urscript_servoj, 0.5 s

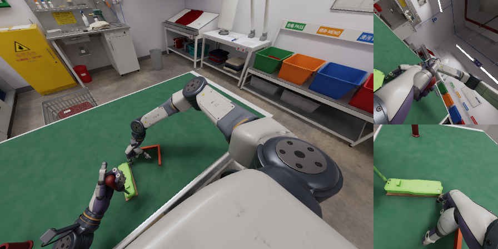R joints 81 21 -120 73 -59 38 163, 517 -41 28, -43 -5 -90, 49 83 -27, 67, tips 15 -12 123, 15 97 126, 6 43 74, -10 40 66, -21 39 59. L joints -13 25 -20 117 118 -36 0, 372 14 225, -19 -97 18, -98 18 -4, 0, tips 66 -96 78, 21 -42 84, 5 -36 77, -11 -32 71, -29 -47 78. Torso joints 726. Base. Head -39 48. Camera 111 -49 675, 52 -42 -75, -63 -78 0
servoj([1.4128, 0.3663, -2.0893, 1.2746, -1.0315, 0.6715, 2.8451]) # right
rq_move(76) # right
set_thumb([0.015, -0.012, 0.123]) # right
set_index([0.015, 0.097, 0.126]) # right
set_middle([0.006, 0.043, 0.074]) # right
set_ring([-0.010, 0.040, 0.066]) # right
set_little([-0.021, 0.039, 0.059]) # right
servoj([-0.2217, 0.4342, -0.3432, 2.0424, 2.0571, -0.6200, -0.0054]) # left
rq_move(255) # left
set_thumb([0.066, -0.096, 0.078]) # left
set_index([0.021, -0.042, 0.084]) # left
set_middle([0.005, -0.036, 0.077]) # left
set_ring([-0.011, -0.032, 0.071]) # left
set_little([-0.029, -0.047, 0.078]) # left
set_torso([0.726])
set_base([0.000, 0.000, 0.0000])
set_head([-0.6780, 0.8420])

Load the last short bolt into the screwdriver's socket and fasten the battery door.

servoj([1.4125, 0.3633, -2.0917, 1.2713, -1.0319, 0.6748, 2.8472]) # right
rq_move(78) # right
set_index([0.015, 0.095, 0.126]) # right
set_middle([0.006, 0.043, 0.075]) # right
servoj([-0.2164, 0.4306, -0.3460, 2.0325, 2.0540, -0.6225, -0.0095]) # left
set_thumb([0.064, -0.096, 0.079]) # left
set_index([0.021, -0.043, 0.078]) # left
set_middle([0.006, -0.037, 0.071]) # left
set_ring([-0.011, -0.033, 0.068]) # left
set_little([-0.029, -0.047, 0.077]) # left
set_base([0.000, 0.000, 0.0001])
